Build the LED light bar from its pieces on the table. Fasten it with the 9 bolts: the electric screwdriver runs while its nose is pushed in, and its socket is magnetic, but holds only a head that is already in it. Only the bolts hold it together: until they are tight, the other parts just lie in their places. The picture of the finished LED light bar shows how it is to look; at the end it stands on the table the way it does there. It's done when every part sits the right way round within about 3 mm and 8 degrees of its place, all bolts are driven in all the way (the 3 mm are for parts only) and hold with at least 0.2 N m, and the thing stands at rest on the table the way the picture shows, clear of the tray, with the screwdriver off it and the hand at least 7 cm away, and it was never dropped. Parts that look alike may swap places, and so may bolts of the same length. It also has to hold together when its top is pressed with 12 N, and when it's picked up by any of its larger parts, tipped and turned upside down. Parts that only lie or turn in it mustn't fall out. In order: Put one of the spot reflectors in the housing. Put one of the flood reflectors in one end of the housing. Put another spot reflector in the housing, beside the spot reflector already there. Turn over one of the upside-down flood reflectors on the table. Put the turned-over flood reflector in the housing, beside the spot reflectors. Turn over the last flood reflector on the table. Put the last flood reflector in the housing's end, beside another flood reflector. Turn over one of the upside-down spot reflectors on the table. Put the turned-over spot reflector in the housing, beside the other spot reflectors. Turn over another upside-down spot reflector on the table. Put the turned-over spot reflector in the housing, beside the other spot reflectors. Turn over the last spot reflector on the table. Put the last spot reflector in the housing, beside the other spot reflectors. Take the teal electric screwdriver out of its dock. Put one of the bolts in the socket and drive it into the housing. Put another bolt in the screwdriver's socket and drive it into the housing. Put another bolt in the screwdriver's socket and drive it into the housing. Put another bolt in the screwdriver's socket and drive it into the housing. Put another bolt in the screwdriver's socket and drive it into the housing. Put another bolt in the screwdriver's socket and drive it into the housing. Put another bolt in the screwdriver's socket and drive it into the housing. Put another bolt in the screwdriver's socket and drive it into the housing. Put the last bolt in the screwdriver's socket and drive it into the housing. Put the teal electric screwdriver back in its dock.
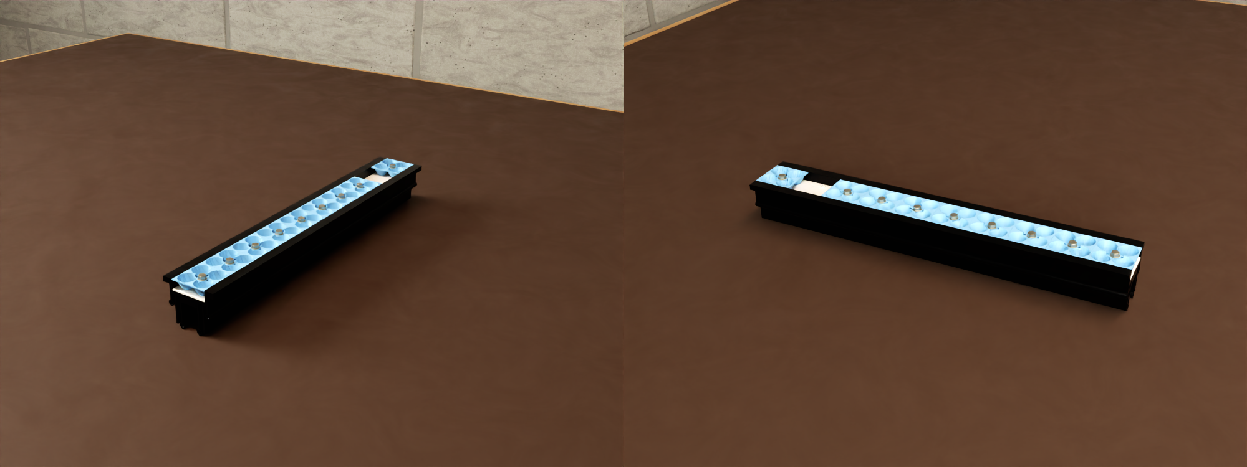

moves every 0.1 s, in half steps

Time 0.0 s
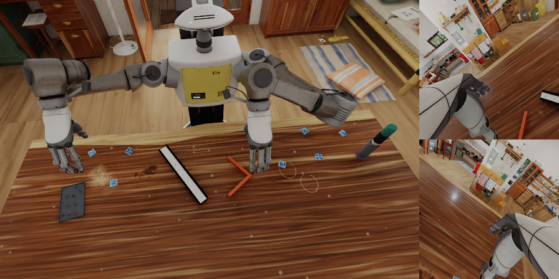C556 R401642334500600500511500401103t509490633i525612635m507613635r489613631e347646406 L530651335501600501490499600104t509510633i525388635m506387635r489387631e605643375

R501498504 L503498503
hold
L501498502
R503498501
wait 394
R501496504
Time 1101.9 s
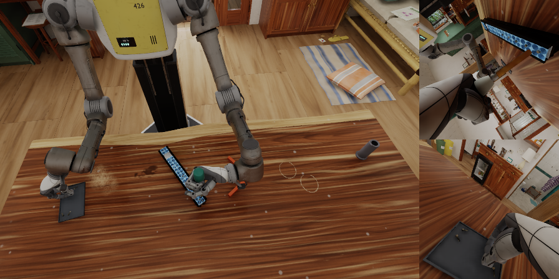C556 R351714325508600497404507472000t519545622i520556623m507548572r489545564e370684418 L479672307438503422578496437000t522436616i521459573m506461573r490463566e517670415

R513494508508482504500t499504498
R513494508509482501500t499504498
R513494508509482503500t499504498 Lm501490491
R513494507508480504500t499504498
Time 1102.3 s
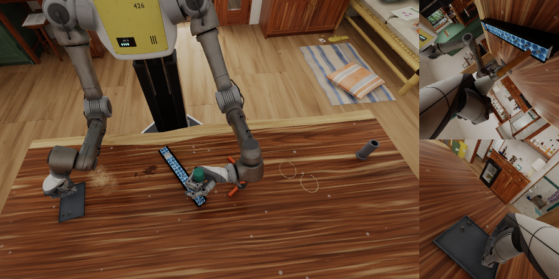C556 R354713327505600504409506459000t519545622i520556623m507548572r489545564e369684419 L479672307438503422578496437000t522436616i521459573m506461573r490463566e517670415

R513494507508480504500t499504498
R513494507508482504500t499504498
R513494507508482504500t499504498
R513494507508482504500t499504498 Lr499492493
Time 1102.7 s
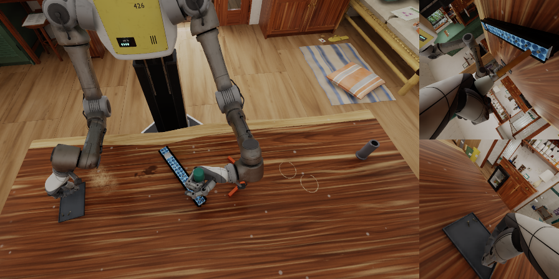C556 R356712328501599510415506447000t519545622i520556623m507548572r489545564e368685419 L479672307438503422578496437000t522436616i521459573m506461573r490463566e517670415

R513496508508482504500t499504498 Lm500490491
R513496508508482506500t499504498
R513496508508480506500t499504498e487500498
R513496508506480506500t499504498 Lm499490491
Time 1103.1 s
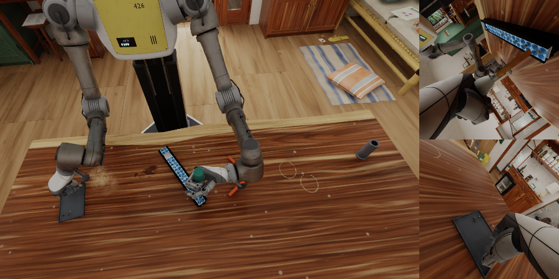C556 R359712330494599516423506436000t519545622i520556623m507548572r489545564e366685420 L479672307438503422578496437000t522436616i521459573m506461573r490463566e517670415

R513496508506482506500t499504498 Li501494488
R513496508506482505500t499504498
R515494508506482505500t499504498
R513494508506482506500t499504498
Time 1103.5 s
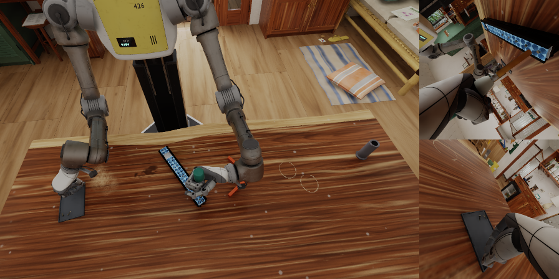C556 R361711331488597519432505427000t519545622i520556623m507548572r489545564e365685421 L479672307438503422578496437000t522436616i522460573m506461573r490463566e517670415

R513494508506482506500t499504498
R513494508506480506500t499504498
R513494508504480507500t499504498 Lr499492492
R513494508504482507500t499504498
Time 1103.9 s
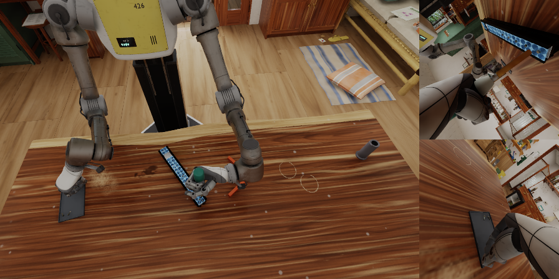C556 R364710333479596520443505418000t519545622i520556623m507548572r489545564e363685422 L479672307438503422578496437000t522436616i522460573m506461573r490463566e517670415

R515496508504482507500t499504498
R515496508505482509500t499504498
R514494510505482509500t499504498
R512494511504482507500t499504498 Lr499492493
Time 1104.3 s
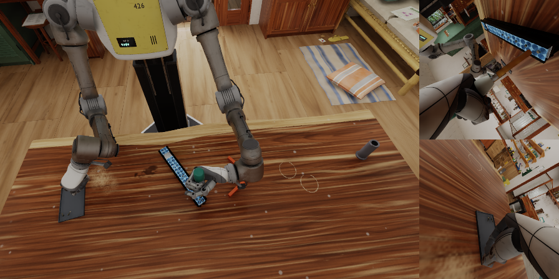C556 R367709334471593520454505412000t519545622i520556623m507548572r489545564e362686423 L479672307438503422578496437000t522436616i522460573m506461573r490463566e517670415

R512496511504482507500t499504498
R514496510502480508500t499504498 Li500493489
R514496510502480508500t499504498 Lm500489492
R516494510502482508500t499504498e485498499
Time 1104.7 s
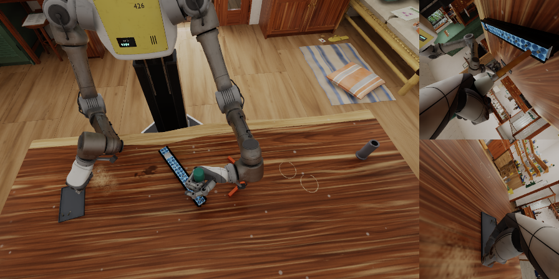C556 R369709336463591518465504407000t519545622i520556623m507548572r489545564e360686424 L479672307438503422578496437000t522436616i521460573m506461573r490463566e517670415

R513496508503482510500t499504498
R513496508503482510500t499504498
R514496510502482508500t499504498
R514496510501482508500t498504498
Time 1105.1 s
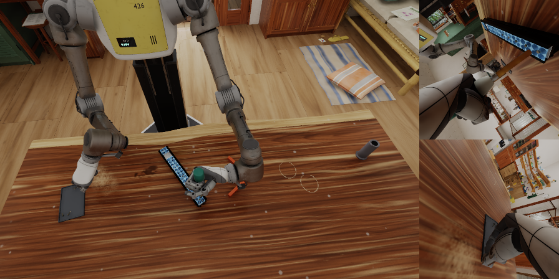C556 R372708337454588514479504402000t519545622i520556623m507548572r489545564e357686425 L479672307438503422578496437000t522436616i521460573m506460573r490463566e517670415

R514496510501482508500t498504498
R512496511501482508500t498504498 Lm501490491
R512494511501482508500t498504498
R514496510501480508500t498504498
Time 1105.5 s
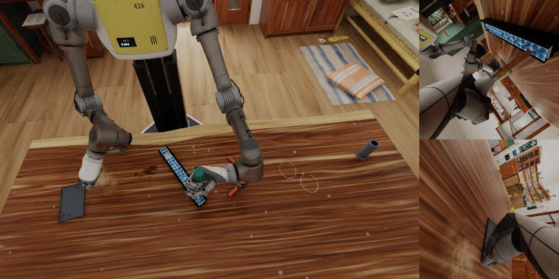C556 R374707339447585507492503400000t519545622i520556623m507548572r489545564e354686426 L479672307438503422578496437000t522436616i521460573m506461573r490463566e517670415

R516496510501480508500t498504498 Lm500490491
R516496510499482511500t498504498
R514496510499482511500t498504498
R509496510500488506500t498504498
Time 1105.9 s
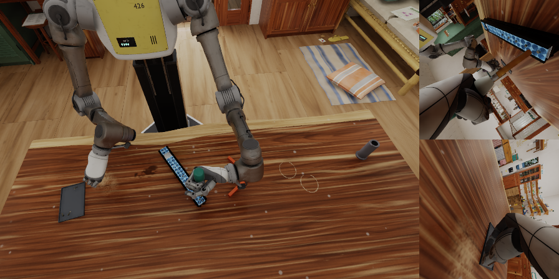C556 R377706340440580499505503400000t519544622i520556623m507548572r489545564e352686428 L479672307438503422578496437000t522436616i521460573m506461573r490463566e517670415

Rt498504498 Lr500492493
Rt498504498
Rt498504498
Rt498504498
Rt498504498
Rt498504498 Lm499490491r499492493
R501498502498496501500t498504498
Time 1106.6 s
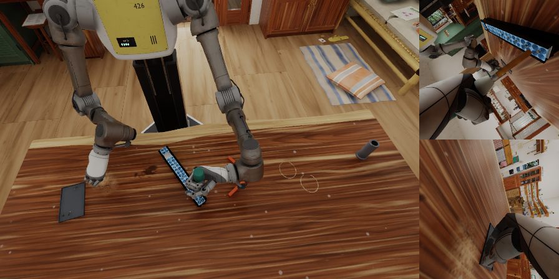C556 R378706340440580499506503400000t519545622i520556623m507548572r489545564e351686428 L479672307438503422578496437000t522436616i521460573m506461573r490463566e517670415

R506496505497488505500t498504499
R509496510498482507500t498504499
R512494513499480509500t498504498
R514494512497482509500t499504498
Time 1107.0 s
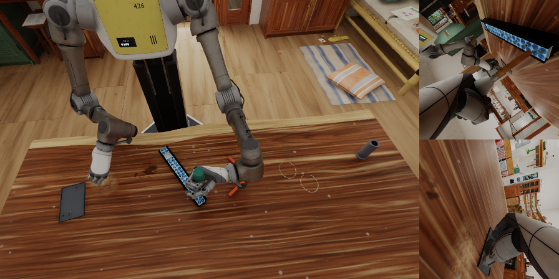C556 R380705342437577490518502402000t519545622i520557623m507548572r489545564e348686429 L479672307438503422578496437000t522436616i521460573m506461573r490463566e517670415

R512494511497482509500t499503498
R512496511497482509500t498504498 Lm500490491
R512496511496482508500t498504498
R512496513496482508500t498504498e477494499
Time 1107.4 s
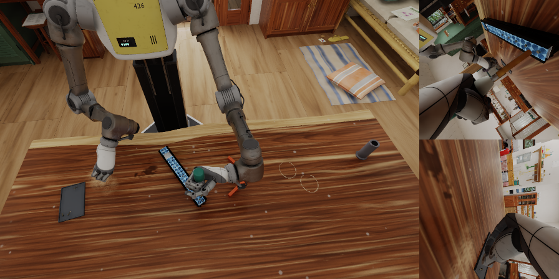C556 R382704343434572479531501405000t519545622i520556623m507548572r489545564e345685430 L479672307438503422578496437000t522436616i521460573m506461573r490463566e517670415

R511496513496480508500t498504498
R511496513497480509500t498504498 L499496503501500497500
R510496512497482509500t498504498
R512496511496482508500t498504498 Li501494488
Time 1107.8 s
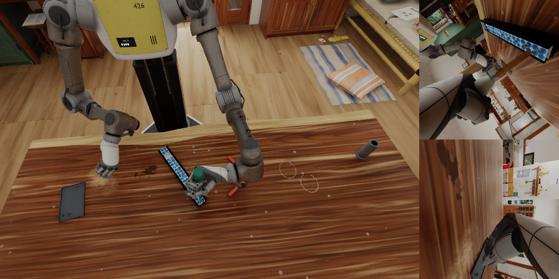C556 R385703345433567468544501410000t519545622i520556623m507548572r489545564e340684431 L479672307438504422578496437000t522436616i521460573m506461573r490463566e517670415

R512496511496482508500t498504498
R512498513496482508500t498504498
R510498512494482506500t498504498
R510496512494480506500t498504498
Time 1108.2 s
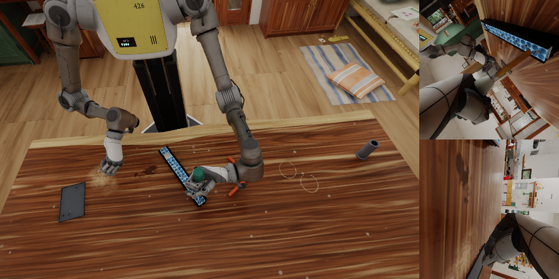C556 R388703346434561457555501417000t519545622i520556623m507548572r489545564e336683432 L479672307438504422578496437000t522436616i522460573m506461573r490463566e517670415

R510496512494480508500t498504498
R510496512494482508500t498504498 L497492503
R509496510494482506500t498504498 L495480504
R512496511494482506500t498504498 L492458507502502499500
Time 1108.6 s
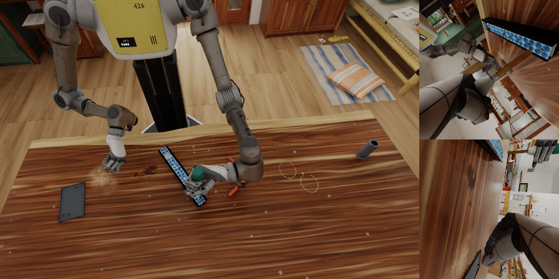C556 R390702347438556445566501425000t519545622i520556623m507548572r489545564e331681433 L478670307437504422578496437000t522436616i522460573m506461573r490463566e517670415

R510496512494482506500t498504498 L486432509502504499500
R510496512493480504500t498504498 L473416513499504498500
R509496510493480504500t498504498 L457418518499504498500m501490491
R510496512491482505500t498504498e475484493 L443430524500506500500
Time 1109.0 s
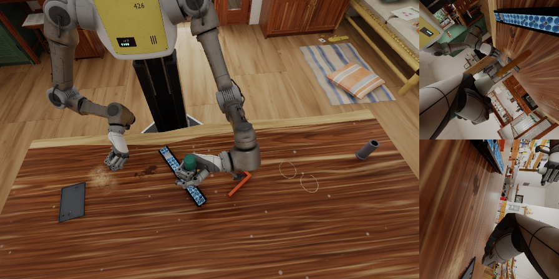C556 R393701349444550434576500435000t519545622i520556623m507548572r489545564e326679434 L471654310435504424576495435000t522436616i522460573m506461573r490463566e518669414

R510496512491482505500t498504498 L431440528500508500500
R509496510493482504500t498504498 L424446531500508500500i500493489
R509496510493480504500t498504498 L420446532500508500500
R510496512491480505500t498504498 L416454533500510500500m500490492
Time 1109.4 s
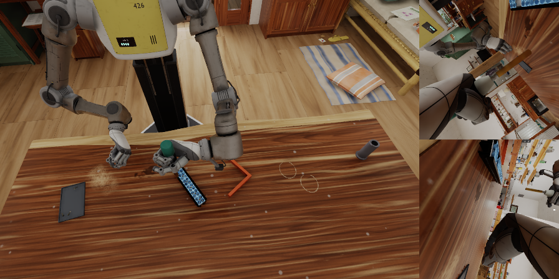C556 R396700350452544424584500446000t519545622i520556623m507548572r489545564e321676433 L455643316431504427573495431000t522436616i522459573m506461573r490463566e513670413

R510496512491482505500t498504498 L416468533500510500500
R510496512491482505500t498504498 L415484535500508500500m499490492
R510494512491480505500t498504498 L412492539500508500500e488506502
R510494512490480503500t498504498 L410494539500510500500r499492493
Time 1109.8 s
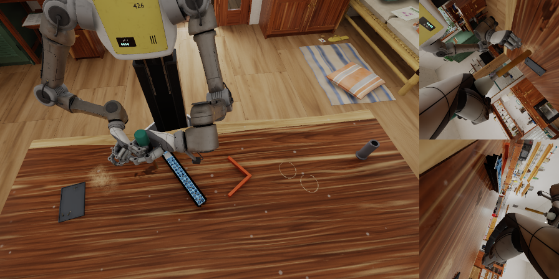C556 R398699352461537416591500458000t519545622i520556623m507548572r489545564e316673433 L436640323427504432568495427000t522436616i521459573m506460573r490463566e508672413

R510496512490482503500t498504498 L412494540500510500500e494500495
R510496512490482503500t498504498 L410496541502510499500e498496492
R512496511490482503500t498504498 L410498541502510499500m500490491e489496493
R511496509492480502500t498504498 L408496542500510500500e491492486
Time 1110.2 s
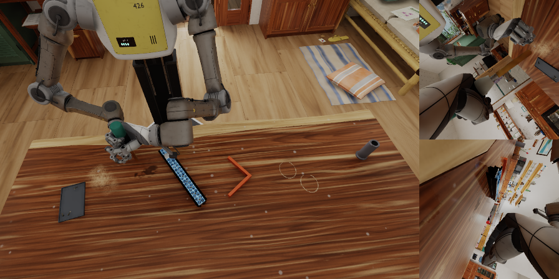C556 R401698354472531409595499470000t519545622i520556623m507548572r489545564e312670433 L417640332423504437563496423000t522436616i521459573m506460573r490463566e506672412

R511498509492480501500t498504498 L408494542500510500500e490490482
R509498510490482501500t498504498 L410494539500508500500e496484474
R509496510490482501500t498504498 L410494539502508499500e487484473
R509496508492484501500t498504498 L415498537501508497500e490478469
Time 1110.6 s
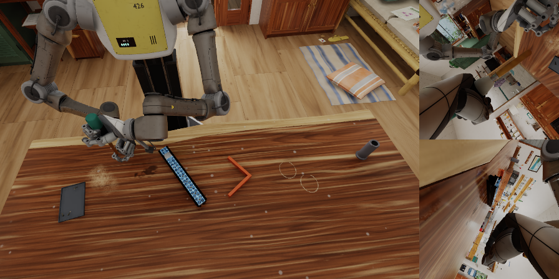C556 R403697355484524404599498483000t519545622i520556623m507548572r489545564e308667431 L397639340419504441558496419000t522436616i521459573m506461573r490463566e503670408

R508496506494488502500t498504498 L421502536499508498500e489478472
Rt498504498 L438506528500508500500e494480475
Rt498504498 L462506518e500484479
R503498501500498500500t498504498 L484504509
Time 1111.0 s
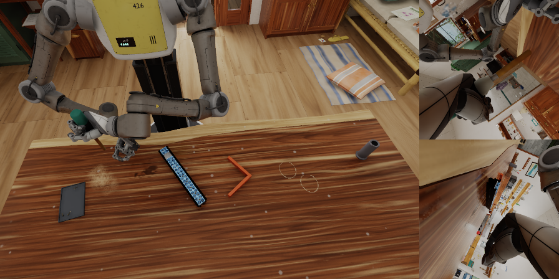C556 R404697355488523403599499487000t519545622i520556623m507548572r489545564e306665430 L385641345417504445555496417000t522436616i521459573m506461573r490463566e502666404

Rt498504498
Rt498504498
Rt498504498 L503498503
Rt498504498
Rt498504498
Rt498504498
Rt498504498 Li501494489
Rt498504498
Rt498504498
Rt498504498
Rt498504498
Rt498504498
Rt498504498
Rt498504498
Rt498504498
Rt498504498
Rt498504498
Rt498504498
Rt498504498
Rt498504498
Rt498504498
Rt498504498
Rt498504498
Rt498504498
Rt498504498
Rt498504498 Li500493489
Rt498504498
Rt498504498
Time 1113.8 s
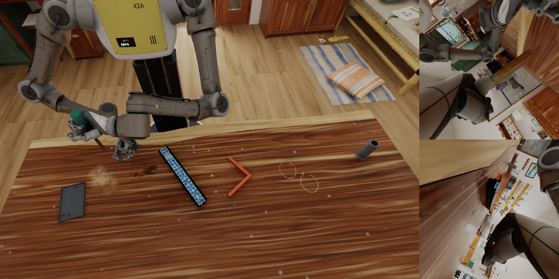C556 R404697355488523403599499488000t519545622i520556623m507548572r489545564e306665430 L384641345417504445555496417000t522436616i521459573m506461573r490463566e502666403

Rt498504498 L506502505
Rt498504498 L512510505
Rt498504498 L525524507
Rt498504498 L538536509
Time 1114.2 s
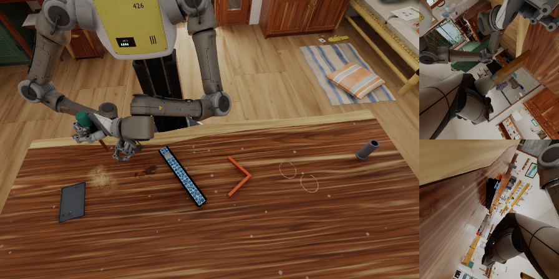C556 R404697355488523403599499488000t519545622i520556623m507548572r489545564e306665430 L388645345417504445555496417000t522436616i521459573m506461573r490463566e504667405

Rt498504498 L541548510
Rt498504498 L535550510
Rt498504498 L523548507
Rt498504498 L512540505
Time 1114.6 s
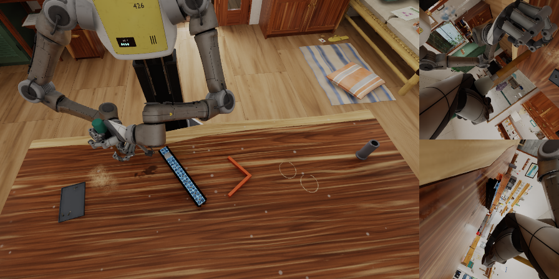C556 R404697355488523403599499488000t519545622i520556623m507548572r489545564e306665430 L394655347417503445555496417000t522436616i521459573m506460573r490463566e508671412

Rt498504498 L505528503
R501498502t498504498 L501516504r500492493
Rt498504498 L501506504
Rt498504498
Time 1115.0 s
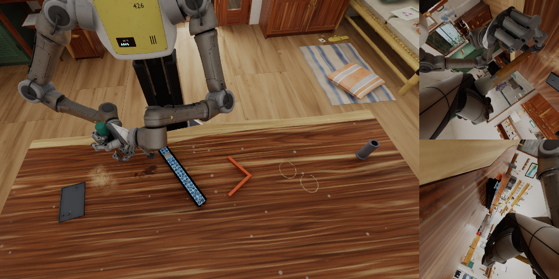C556 R404697355488523403599499488000t519545622i520556623m507548572r489545564e306665430 L394659347417503445555496417000t522436616i521459573m506460573r490463566e508673414

Rt498504498 L503498501
Rt498504498
Rt498504498
Rt498504498 Lr499492493
Rt498504498
Rt498504498
Rt498504498 Lm501490492
Rt498504498
Rt498504498
Rt498504498
Rt498504498 Li501494489m500490492
Rt498504498
Rt498504498
Rt498504498
Rt498504498 Lm499490492
Rt498504498
Rt498504498
Rt498504498
Rt498504498
Rt498504498
Rt498504498 Lm500490491
Rt498504498
Rt498504498
Rt498504498
Rt498504498
Rt498504498
Rt498504498 Li500493489
Rt498504498
Rt498504498
Rt498504498
Rt498504498
Rt498504498
Rt498504498
Rt498504498
Rt498504498
Rt498504498 Lr499492493
Rt498504498
Rt498504498
Rt498504498
Rt498504498
Rt498504498
Rt498504498
Rt498504498
Rt498504498
Rt498504498
Rt498504498
Rt498504498
Rt498504498
Rt498504498
Rt498504498
Rt498504498
Rt498504498
Rt498504498
Rt498504498
Rt498504498
Rt498504498 Lm500490492
Rt498504498 Li501494489
Rt498504498
Rt498504498
Rt498504498
Rt498504498
Rt498504498
Rt498504498
Rt498504498
Rt498504498
Rt498504498
Rt498504498
Rt498504498
Rt498504498
Rt498504498
Rt498504498
Rt498504498
Rt498504498
Rt498504498 Li500493489m500490491
Rt498504498
Rt498504498
Rt498504498
Rt498504498
Rt498504498
Rt498504498
Rt498504498
Rt498504498
Rt498504498
Rt498504498
Rt498504498
Rt498504498
Rt498504498
Rt498504498
Rt498504498
Rt498504498
Rt498504498
Rt498504498
Rt498504498
Rt498504498
Rt498504498
Rt498504498
Rt498504498
Rt498504498 Li501494489
Rt498504498 L501498504497498499500m500490492
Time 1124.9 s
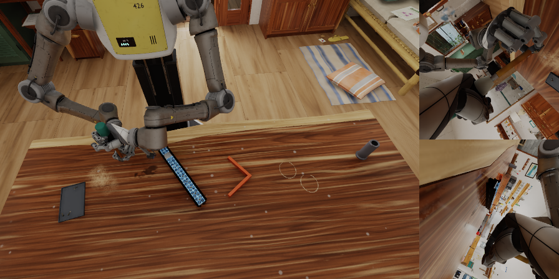C556 R404697355488523403599499488000t519545622i520556623m507548572r489545564e306665430 L394659347417504445555496417000t522436616i521459573m506461573r490463566e508673414

R501496502t498504498 L500496506496494499500
Rt498504498 L498496507492490502500
R501494502t498504498 L499496509490488503500
Rt498504498 L499498509492488502500
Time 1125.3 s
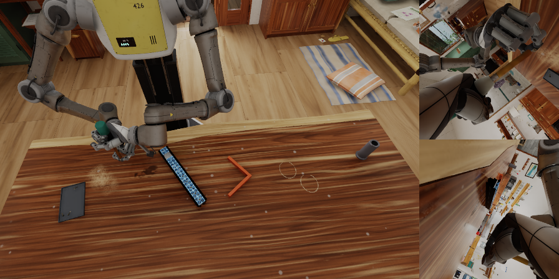C556 R404697355488523403599499488000t519545622i520556623m507548572r489545564e306665430 L394659347420499440560492420000t522436616i522459573m506460573r490463566e508675418

R501496502t498504498 L500496506494490502500
Rt498504498 L501496504496494501500
R501496502t498504498 L501496502
Rt498504498
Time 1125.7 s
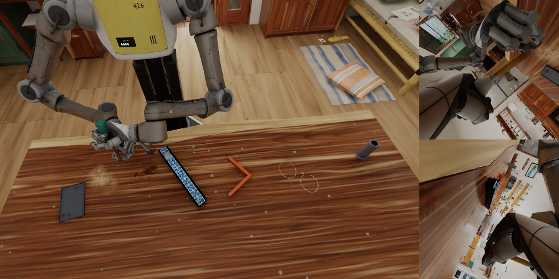C556 R404696355488523403599499488000t519545622i520556623m507548572r489545564e306665430 L394658348423496436564490424000t522436616i522459573m506460573r490463566e507677420

Rt498504498
Rt498504498
Rt498504498
Rt498504498
Rt498504498 Li500493489
Rt498504498
Rt498504498 Lr500492494
Rt498504498
Rt498504498
Rt498504498
Rt498504498 Lr499492493
Rt498504498 Lm499490491
Rt498504498
Rt498504498
Rt498504498 Lm500490491
Rt498504498
Rt498504498
Rt498504498
Rt498504498
Rt498504498
Rt498504498
Rt498504498
Rt498504498
Rt498504498 Li501494489
Rt498504498
Rt498504498
Rt498504498
Rt498504498 Lm500490491
Rt498504498
Rt498504498
Rt498504498
Rt498504498
Rt498504498
Rt498504498 Li500494489r499492492
Rt498504498
Rt498504498
Rt498504498
Rt498504498
Rt498504498
Rt498504498
Rt498504498
Rt498504498
Rt498504498
Rt498504498 Lr500492493
Rt498504498
Rt498504498 Lm501490492
Rt498504498 Lr499492493
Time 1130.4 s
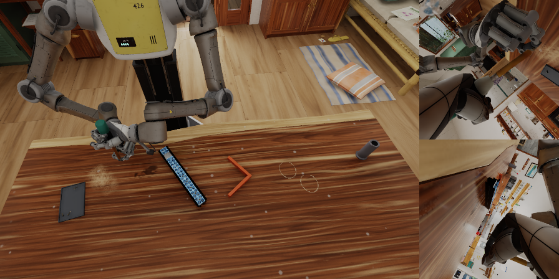C556 R404696355488523403599499488000t519545622i520556623m507548572r489545564e306665430 L393658348423496436564490424000t522436616i522459573m506460573r490463566e507677420

Rt498504498
Rt498504498
Rt498504498 Lm500490492
Rt498504498
Rt498504498
Rt498504498
R501494504t498504498 Lm499490492
R501490504t498504498
R503490503t498504498
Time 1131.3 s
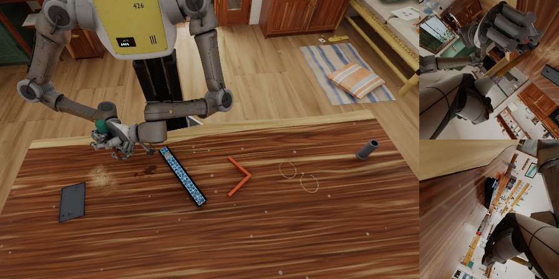C556 R404695355488523403599499488000t519545622i520556623m507548572r489545564e305664430 L393658348423496436564490424000t522436616i522459573m506460573r490463566e507677420

R503492501t498504498
R503494501t498504498
R503496501t498504498
R503496503500498500500t498504498
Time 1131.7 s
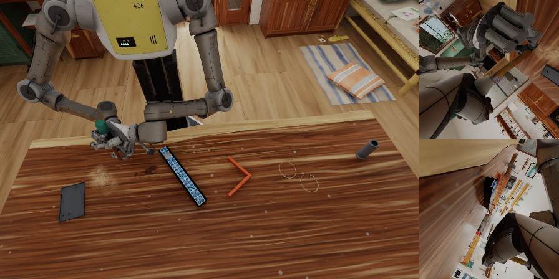C556 R404695355488523403599499488000t519545622i520556623m507548572r489545564e306664430 L393658347423496436564490424000t522436616i521459573m506460573r490463566e507677420

R503496501500496500500t498504498 Lm500490491
R503496501t498504498
R503496501t498504498
R503496501500506500500t498504498
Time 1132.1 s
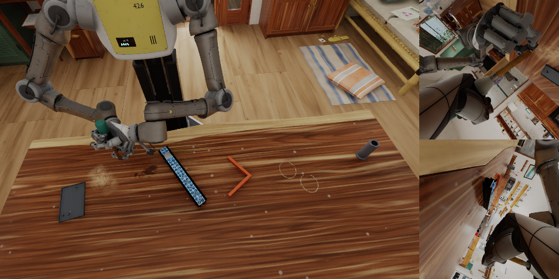C556 R405694355490523403599499489000t519545622i520556623m507548572r489545564e305664430 L393658347423496436564490424000t522436616i521459573m506461573r490463566e507677420

R503496501500510500500t498504498
Rt498504498 Lr499492494
Rt498504498
R499498504498498501500t498504498
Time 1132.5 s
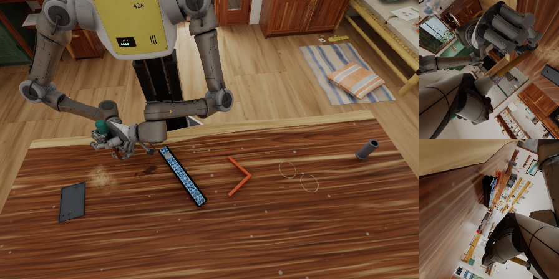C556 R405694355486523404599499485000t519544622i520556623m507548572r489545564e307666430 L393658348423496436564490424000t522436616i521459573m506460573r490463566e507677420

R499498504498496501500t498504498
R499498503500496500500t498504498
Rt499504499 L501498504500500500500
R501504502t499504499
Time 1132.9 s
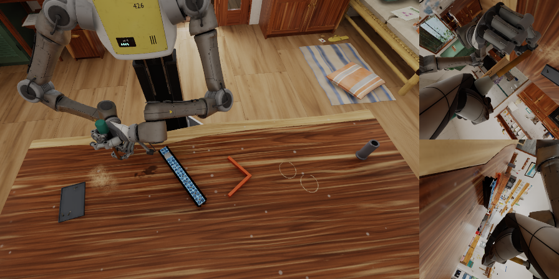C556 R404694355488523403599499487000t519545622i520557623m507548572r489545564e306665430 L393659348423496436564491424000t522436616i521459573m506460573r490463566e507677420

R503510501t499504499e502500493
R502514499t499504498 L503496501
R502514499t499504498 L503496501
Rt500503499
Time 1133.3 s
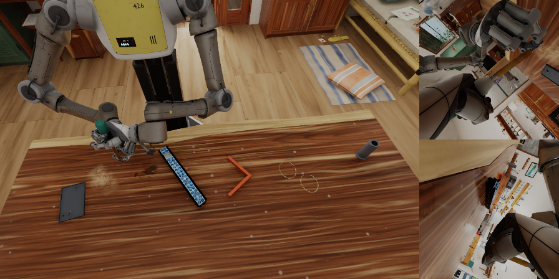C556 R404697355488523403599499487000t519546622i520556623m507548572r489545564e306665430 L393659348423496436564490424000t522436616i521459573m506460573r490463566e507677420

R503502501t500503499r500501500
Rt500503499 Lr500492493
Rt500503499
Rt500503499
Rt500503499 Lr499492493
Rt500503499
Rt500503499
Rt500503499
Rt500503499
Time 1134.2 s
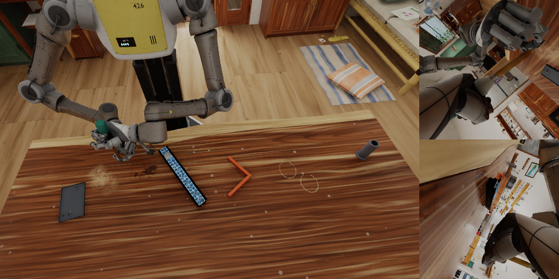C556 R404697355488523403599499487000t519546622i520556623m507548572r489546564e306665430 L393659348423496436564490424000t522436616i521459573m506460573r490463566e507677420

Rt500503499
Rt500503499
Rt500503499
Rt500503499
Rt500503499 Lm501490492
Li501494489
hold
hold
Lm500490492
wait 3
Lm499490491
hold
hold
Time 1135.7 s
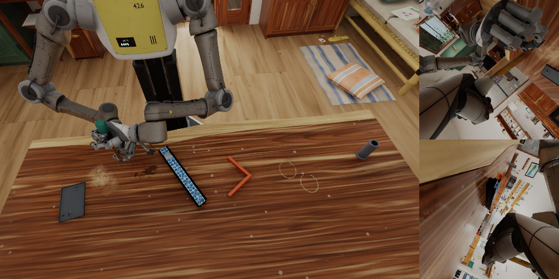C556 R404697355488523403599499487000t519546622i520556623m507548572r489546564e306665430 L393659348423496436564490424000t522436616i522459573m506460573r490463566e507677420

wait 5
Li500494489
Lr499492492
hold
hold
